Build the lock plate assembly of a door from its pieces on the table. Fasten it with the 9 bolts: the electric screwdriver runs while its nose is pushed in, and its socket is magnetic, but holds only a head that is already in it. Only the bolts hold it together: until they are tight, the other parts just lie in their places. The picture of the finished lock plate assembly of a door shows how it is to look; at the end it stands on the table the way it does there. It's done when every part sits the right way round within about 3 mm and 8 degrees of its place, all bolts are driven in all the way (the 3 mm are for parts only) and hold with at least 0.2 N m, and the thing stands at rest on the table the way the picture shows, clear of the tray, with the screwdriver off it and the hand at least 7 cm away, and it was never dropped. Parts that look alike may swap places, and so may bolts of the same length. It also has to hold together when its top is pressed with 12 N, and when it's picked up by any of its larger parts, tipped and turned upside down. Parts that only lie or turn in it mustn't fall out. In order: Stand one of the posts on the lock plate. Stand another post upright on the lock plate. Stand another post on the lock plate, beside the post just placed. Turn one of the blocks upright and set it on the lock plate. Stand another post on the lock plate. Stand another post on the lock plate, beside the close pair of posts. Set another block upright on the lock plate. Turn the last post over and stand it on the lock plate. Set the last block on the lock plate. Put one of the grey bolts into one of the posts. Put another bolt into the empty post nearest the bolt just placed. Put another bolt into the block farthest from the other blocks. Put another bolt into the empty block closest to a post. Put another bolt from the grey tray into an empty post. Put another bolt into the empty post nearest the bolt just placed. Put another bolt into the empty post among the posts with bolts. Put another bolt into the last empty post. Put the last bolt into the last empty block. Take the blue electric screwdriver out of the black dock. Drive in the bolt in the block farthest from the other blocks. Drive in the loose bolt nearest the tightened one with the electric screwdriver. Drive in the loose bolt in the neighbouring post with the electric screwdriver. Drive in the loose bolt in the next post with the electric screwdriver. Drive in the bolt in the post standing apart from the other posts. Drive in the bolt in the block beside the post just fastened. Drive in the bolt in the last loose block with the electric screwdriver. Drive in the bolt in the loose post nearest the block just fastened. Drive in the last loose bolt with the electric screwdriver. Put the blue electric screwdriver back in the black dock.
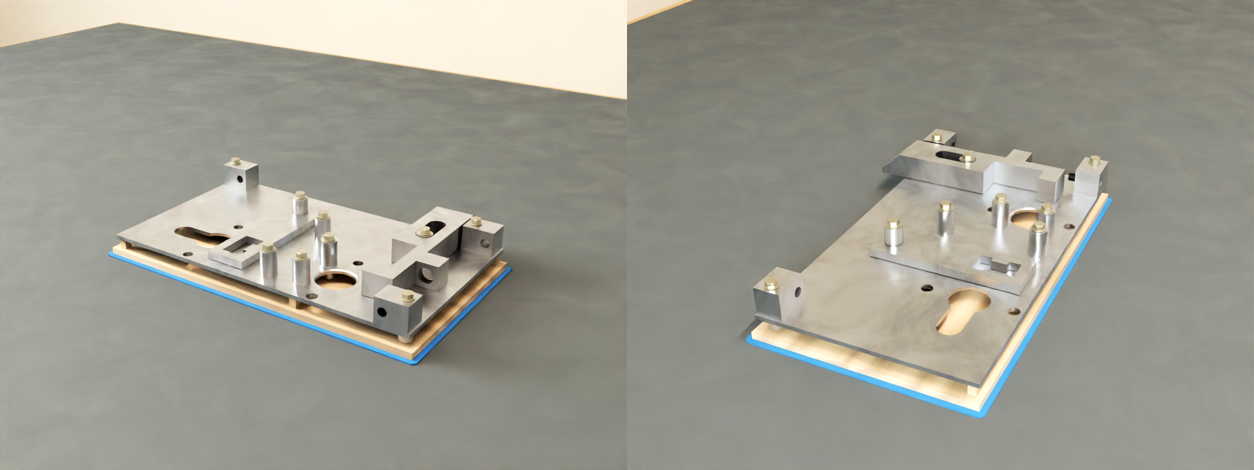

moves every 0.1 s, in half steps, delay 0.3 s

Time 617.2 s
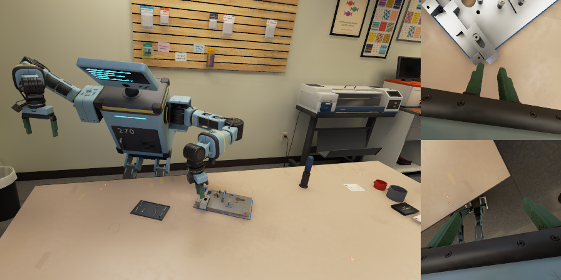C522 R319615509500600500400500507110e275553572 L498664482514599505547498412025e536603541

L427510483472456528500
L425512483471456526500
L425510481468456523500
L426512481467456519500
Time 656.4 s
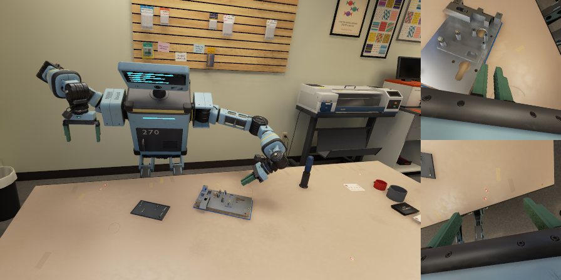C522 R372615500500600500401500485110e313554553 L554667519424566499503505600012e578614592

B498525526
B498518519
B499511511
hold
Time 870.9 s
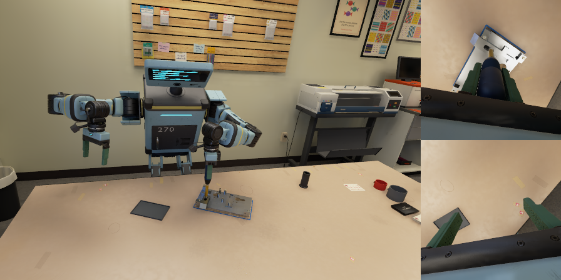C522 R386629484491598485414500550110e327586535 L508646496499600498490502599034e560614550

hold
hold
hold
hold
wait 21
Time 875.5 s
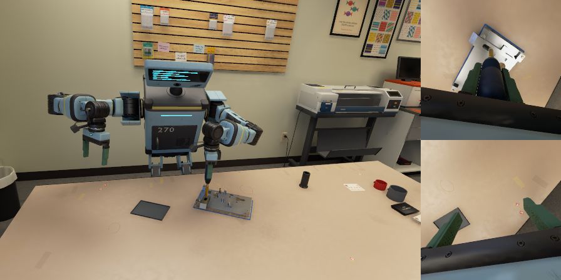C522 R386629484491598485414500550110e327586535 L508646496499600499490501600034e561611550

hold
hold
hold
hold
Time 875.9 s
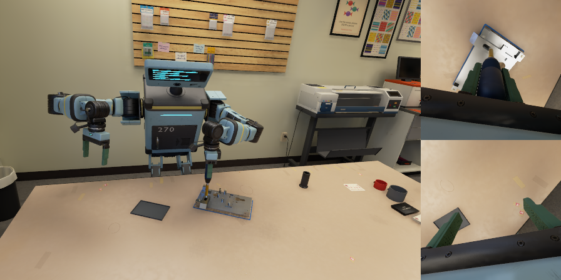C522 R386629484491598485414500550110e327586535 L508645496499600499490501600034e561608550

hold
hold
hold
hold
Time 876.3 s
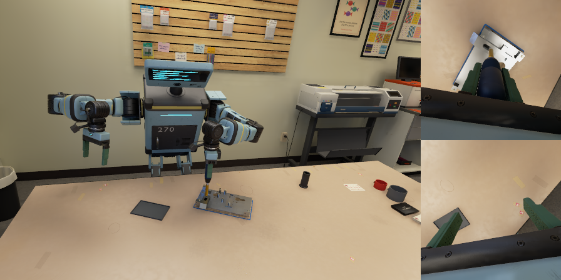C522 R386629484491598485414500550110e327586535 L508645496499600499490501600034e561608550

hold
hold
hold
hold
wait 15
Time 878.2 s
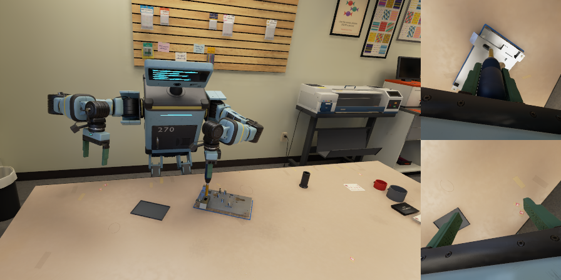C522 R386630484491598485414500550110e327586535 L508645496499600499490501600034e561608550

hold
hold
hold
hold
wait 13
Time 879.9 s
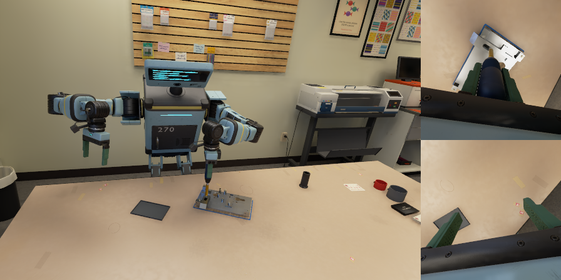C522 R386630484491598485414500550110e327586535 L508645496499600499490501600034e561608550

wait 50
Le503490501
L500498500
L502498499e504486500
hold
hold
L500498500e503492501
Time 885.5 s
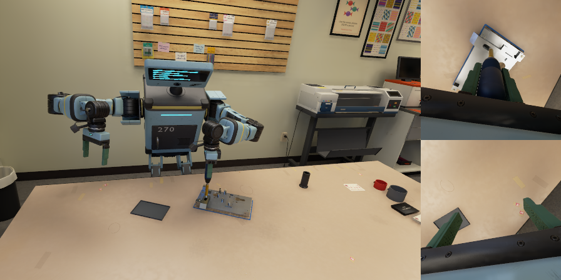C522 R386629484491598485414500550110e327585535 L508645496499600499490501600034e561606550

L500500500
L500502500
hold
L500500500
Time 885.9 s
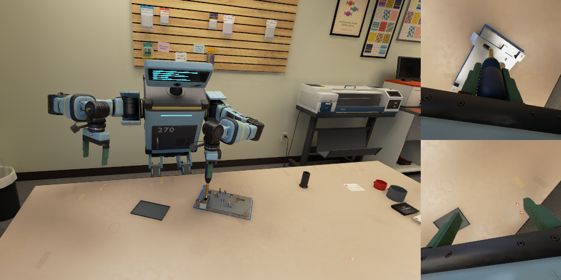C522 R386630484491598485414500550110e327586535 L508645496499600499490500600034e562605550

L500500500
L499502498
hold
hold
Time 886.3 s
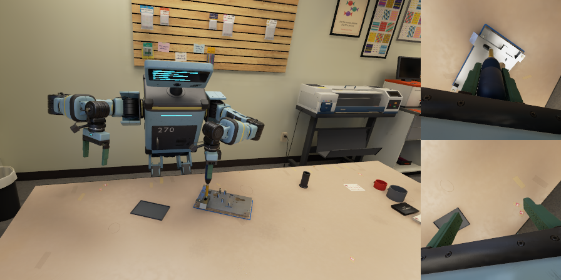C522 R386630484491598485414500550110e327586535 L508646496499600499490500600034e562605550

L500498500
hold
hold
hold
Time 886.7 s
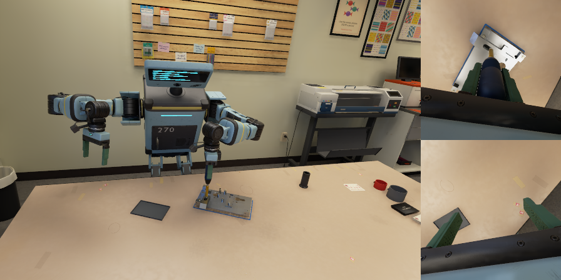C522 R386630484491598485414500550110e327586535 L508646496499600500490500600034e562605550

hold
hold
hold
hold
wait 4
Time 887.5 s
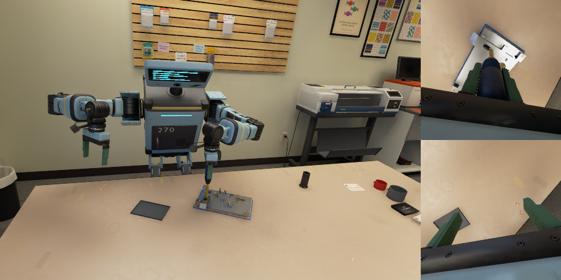C522 R386630484491598485414500550110e327586535 L508646496499600500490500600034e562605550

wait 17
L500502500
L500508500
L500512500
L500512500
hold
L500510500
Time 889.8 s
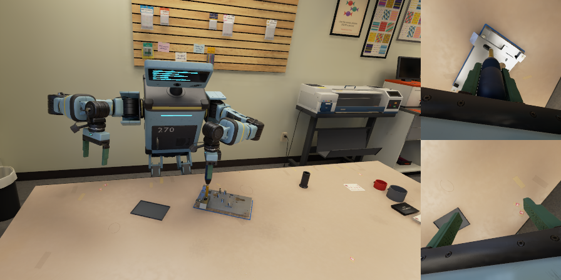C522 R386629484491598485414500550110e327586535 L508646496499600500490500600034e562605550

L500512500
hold
hold
L499512498
